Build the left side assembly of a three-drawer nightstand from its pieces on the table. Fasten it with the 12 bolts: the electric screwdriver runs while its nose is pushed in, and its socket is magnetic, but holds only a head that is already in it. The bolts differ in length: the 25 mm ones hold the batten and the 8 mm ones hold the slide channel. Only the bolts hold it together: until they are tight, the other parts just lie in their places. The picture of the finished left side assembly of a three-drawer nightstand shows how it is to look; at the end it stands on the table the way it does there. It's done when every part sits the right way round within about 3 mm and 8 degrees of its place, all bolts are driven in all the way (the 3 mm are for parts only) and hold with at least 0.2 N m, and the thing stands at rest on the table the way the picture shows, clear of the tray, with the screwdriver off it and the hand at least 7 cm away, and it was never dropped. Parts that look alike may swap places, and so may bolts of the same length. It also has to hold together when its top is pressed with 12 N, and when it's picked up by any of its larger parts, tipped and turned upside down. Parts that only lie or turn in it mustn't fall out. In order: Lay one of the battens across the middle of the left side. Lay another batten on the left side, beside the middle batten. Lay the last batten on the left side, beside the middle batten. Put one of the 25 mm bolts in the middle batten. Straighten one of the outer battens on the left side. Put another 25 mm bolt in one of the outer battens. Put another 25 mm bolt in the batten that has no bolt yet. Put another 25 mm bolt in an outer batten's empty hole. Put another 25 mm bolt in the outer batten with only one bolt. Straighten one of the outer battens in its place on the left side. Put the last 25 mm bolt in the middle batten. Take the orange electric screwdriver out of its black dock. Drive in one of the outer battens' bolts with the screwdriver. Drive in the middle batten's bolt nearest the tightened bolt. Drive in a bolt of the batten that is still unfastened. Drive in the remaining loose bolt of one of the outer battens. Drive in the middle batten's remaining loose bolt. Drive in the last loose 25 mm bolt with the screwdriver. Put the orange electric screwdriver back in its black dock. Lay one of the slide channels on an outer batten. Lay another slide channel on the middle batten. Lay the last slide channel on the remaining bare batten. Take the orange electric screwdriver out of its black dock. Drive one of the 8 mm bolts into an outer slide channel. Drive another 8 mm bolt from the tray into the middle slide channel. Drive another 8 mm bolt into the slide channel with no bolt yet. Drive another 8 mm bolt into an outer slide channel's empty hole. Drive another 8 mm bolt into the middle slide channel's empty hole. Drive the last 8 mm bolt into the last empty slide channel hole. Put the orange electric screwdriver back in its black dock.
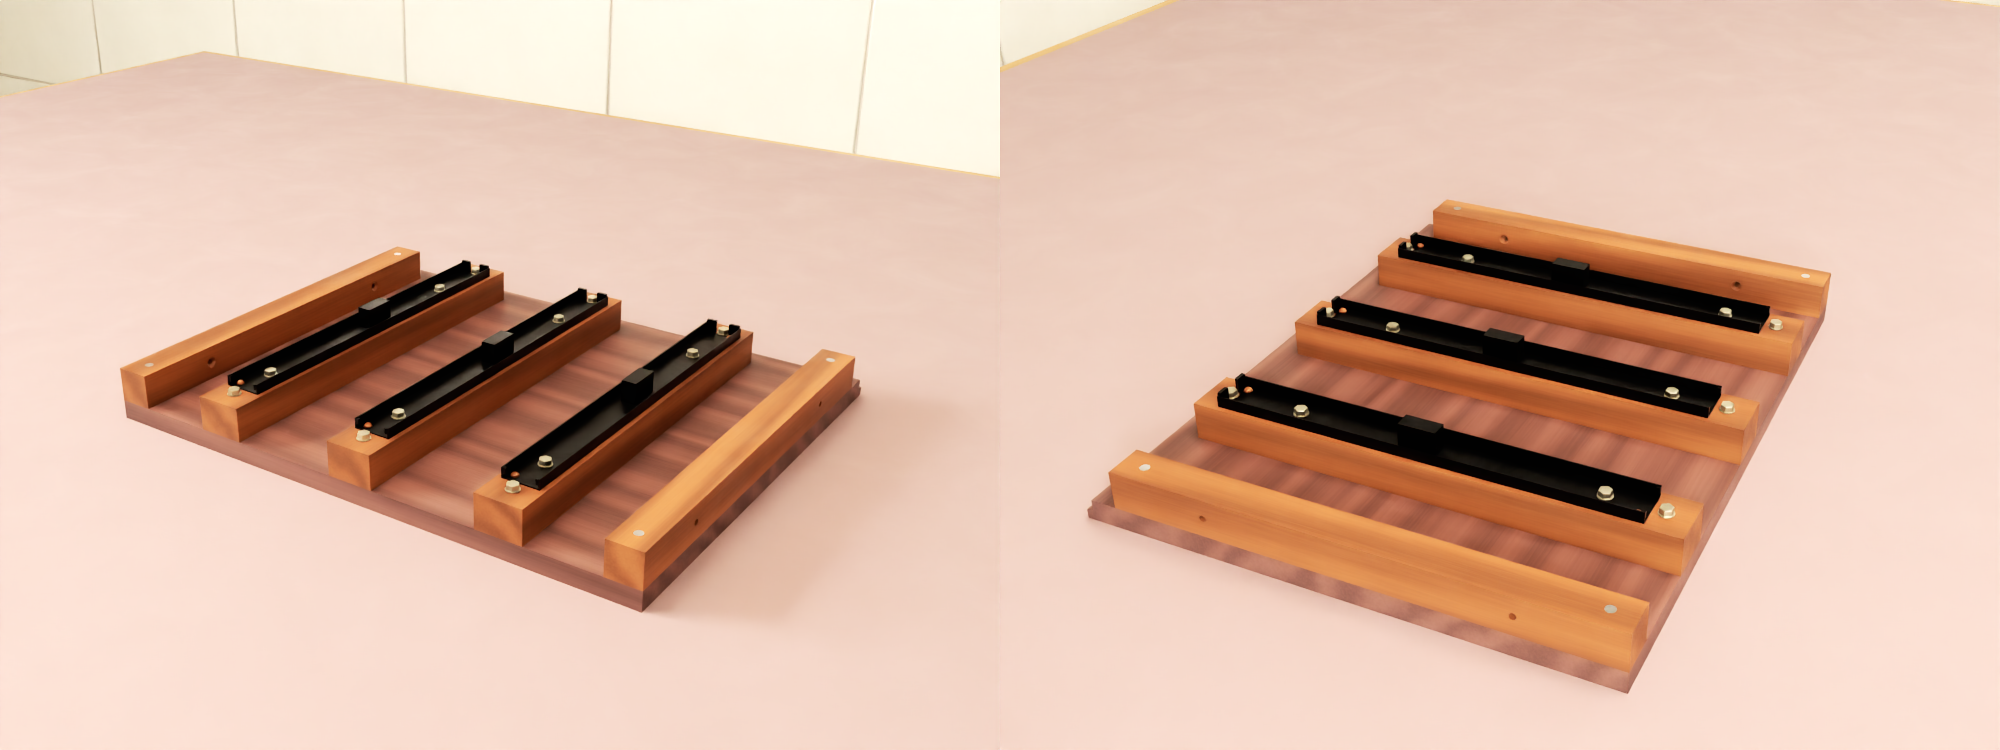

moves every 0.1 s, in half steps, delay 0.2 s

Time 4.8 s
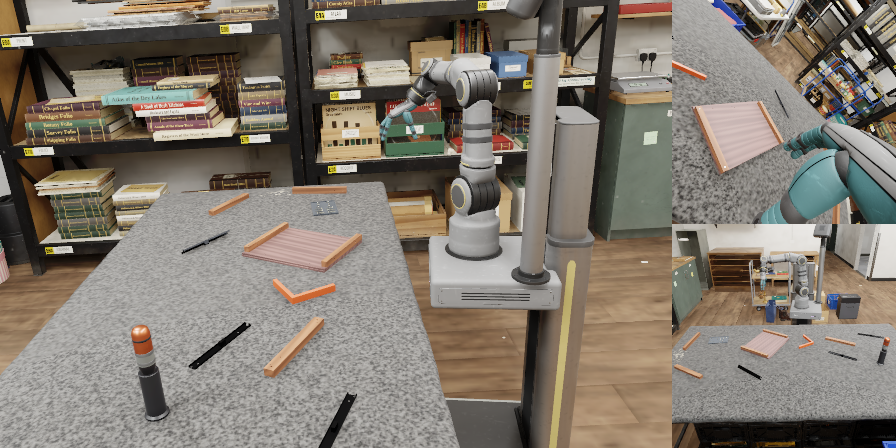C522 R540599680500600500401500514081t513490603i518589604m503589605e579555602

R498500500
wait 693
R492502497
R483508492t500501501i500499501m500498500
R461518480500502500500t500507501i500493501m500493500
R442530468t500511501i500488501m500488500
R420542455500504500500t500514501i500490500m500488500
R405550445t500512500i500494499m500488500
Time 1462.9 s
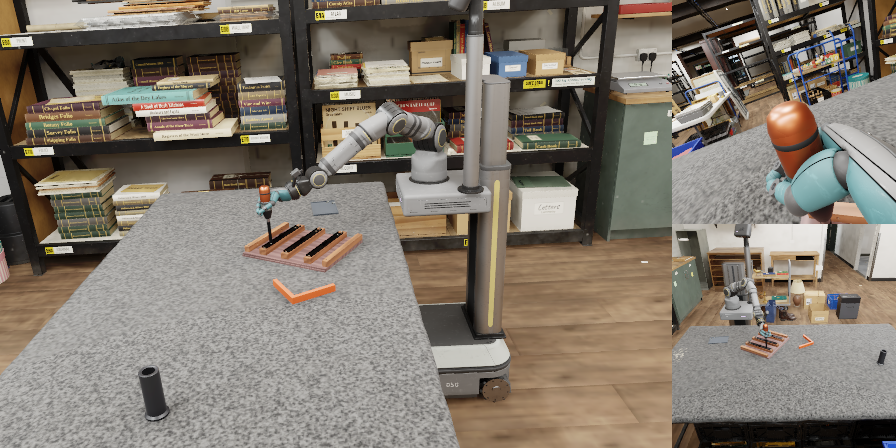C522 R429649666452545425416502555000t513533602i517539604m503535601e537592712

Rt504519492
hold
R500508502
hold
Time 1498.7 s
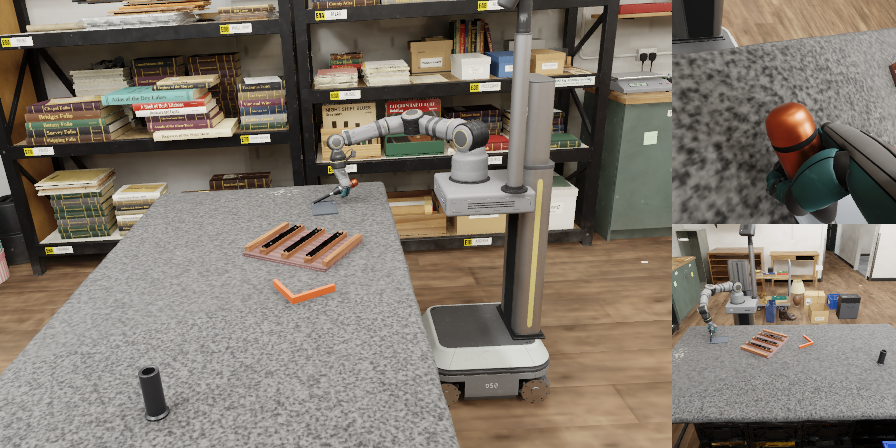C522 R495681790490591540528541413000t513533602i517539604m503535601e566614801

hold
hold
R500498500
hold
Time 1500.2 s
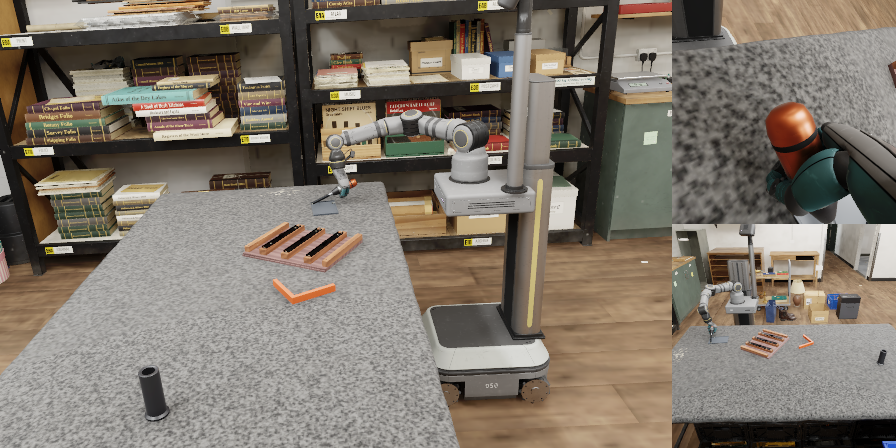C522 R494681790490591540528541413000t513533602i517538603m503535601e566614800

Rt505517493
hold
Ri498480488
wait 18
R502496500
R504494500
R504492502
R506486501
R508482501
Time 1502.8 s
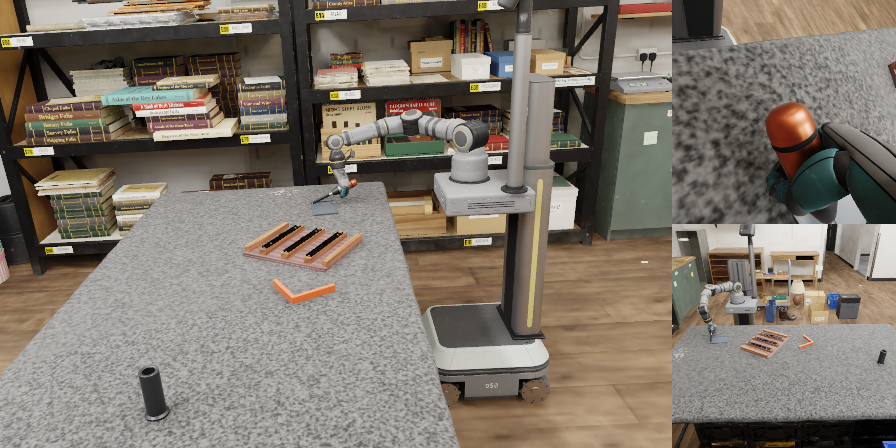C522 R495680790490591540528541413000t513533602i517539604m503535601e566614800

R507476495
R505474489
R498474480
R493476473
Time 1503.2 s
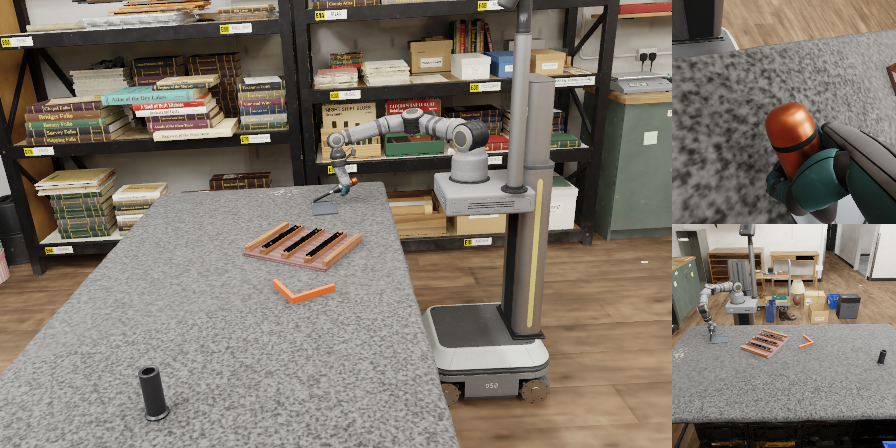C522 R496678790490591540528541413000t513533602i517539604m503535601e567613801

R491480473
R491484477
R494488487
hold
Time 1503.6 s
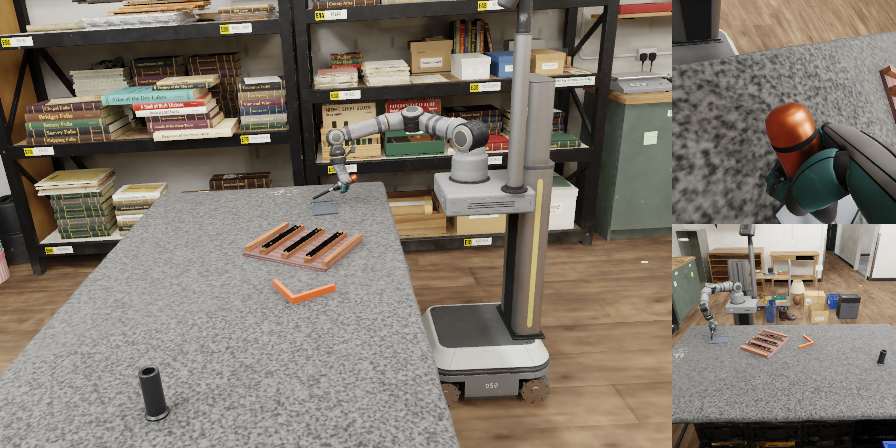C522 R495675787490591540528541413000t513533602i517539604m503535601e566611800

hold
hold
hold
hold
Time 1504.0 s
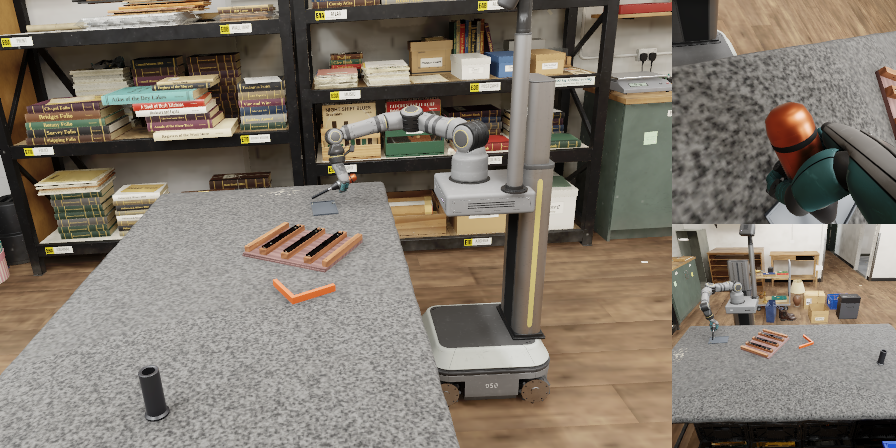C522 R494674785490591540528541413000t513533602i517539604m503535601e565610799

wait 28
R502490498
R504482498500502498500
R512470499499508494500
R520462500499516490500
R534458498498524484500
R544460495498532480500
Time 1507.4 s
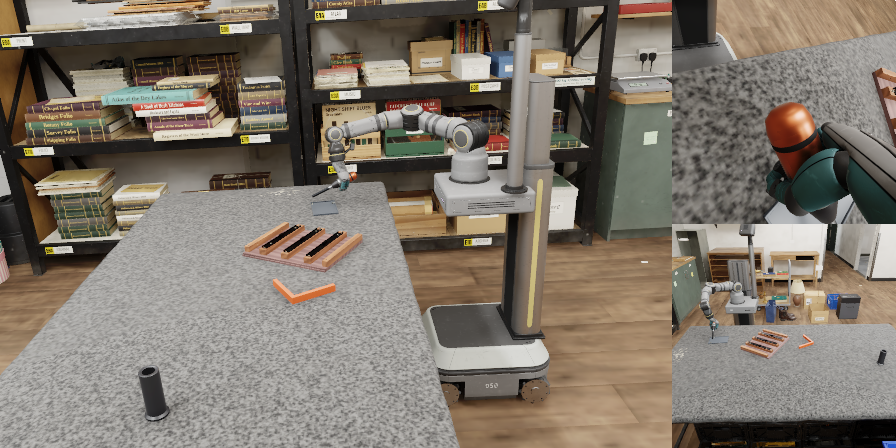C522 R495671785492591540527540413000t513533602i517539604m503535601e566609799

R552464494495538476500e522486516
R558468495493542475500
R560470495491544475500
R560470495491544475500
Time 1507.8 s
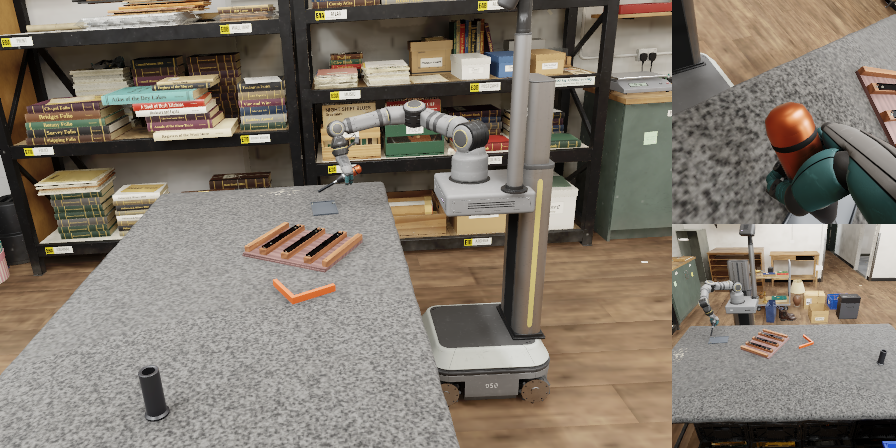C522 R502665784508592538515537408000t513533602i517539604m503535601e568606800

R554472496489544475500
R548474494487544475500
R535474492487544475500
R523474487485544478500
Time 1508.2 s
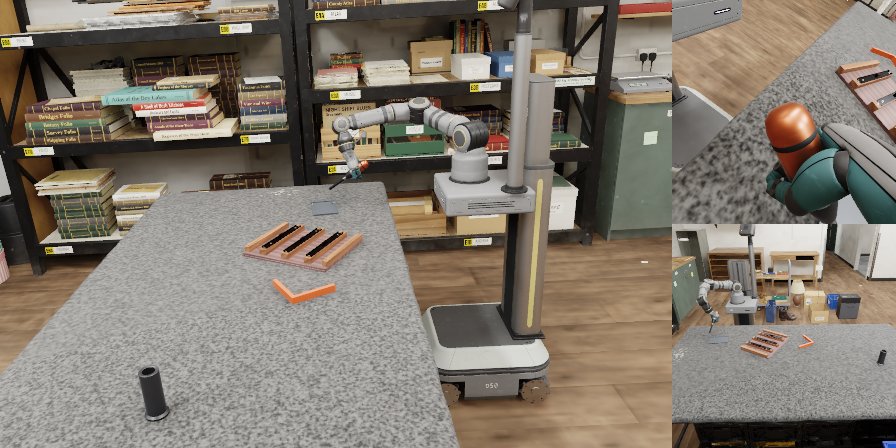C522 R512661783529591530498532405000t513533602i517539604m503535601e573604804

R512474484485544478500e509508509
R508476483484544480500
R506478481482544480500
R504480481482544480500
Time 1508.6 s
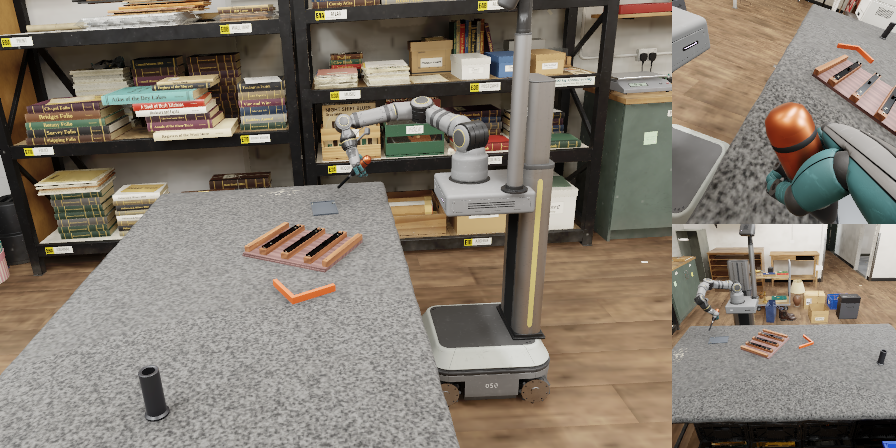C522 R516657781545588514478526406000t513533602i517539604m503535601e576603806

R502480482480546482500
R496480484480546484500
R491480489480546484500
R481480490480544486500
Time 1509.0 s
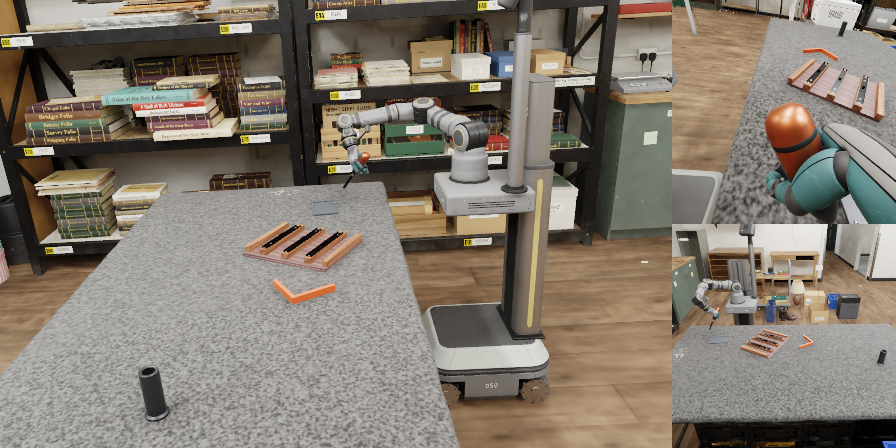C522 R517654778555583493458520411000t513533602i517539604m503535601e578605808

R471480493478544486500
R465482494479544488500
R463482496477546491500
R463484496477546491500e514520513
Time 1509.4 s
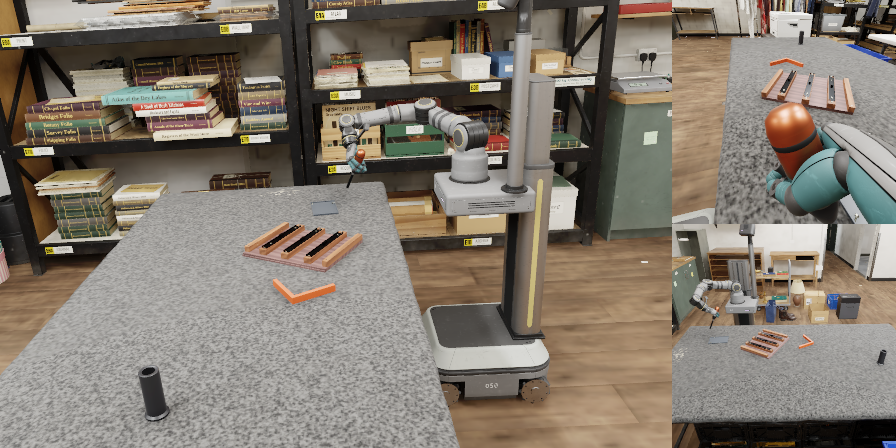C522 R514651775557576470439515422000t513533602i517539604m503535601e580606809

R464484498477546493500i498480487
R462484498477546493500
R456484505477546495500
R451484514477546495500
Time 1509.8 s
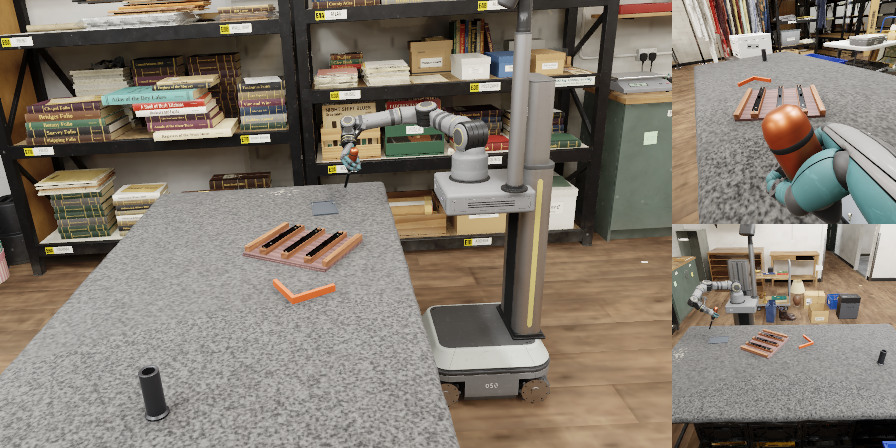C522 R508649774551568447422510438000t513533602i517538603m503535601e581609811

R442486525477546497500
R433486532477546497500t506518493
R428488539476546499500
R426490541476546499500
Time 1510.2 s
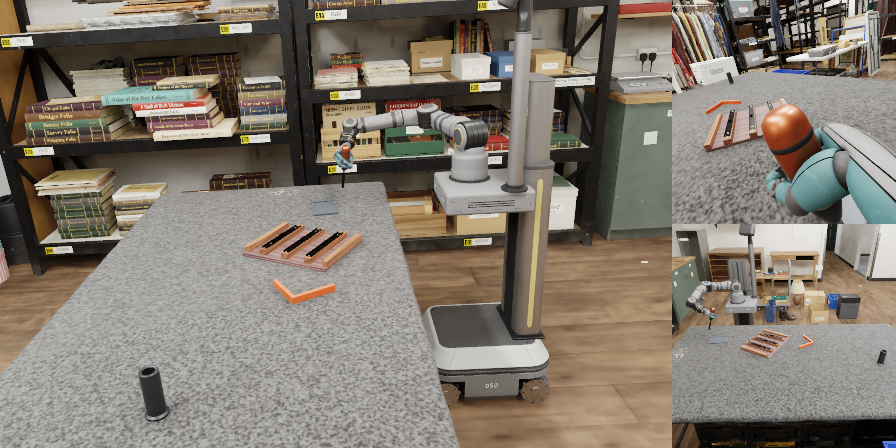C522 R500646776537559428410506458000t512533602i517538603m503535601e583611812

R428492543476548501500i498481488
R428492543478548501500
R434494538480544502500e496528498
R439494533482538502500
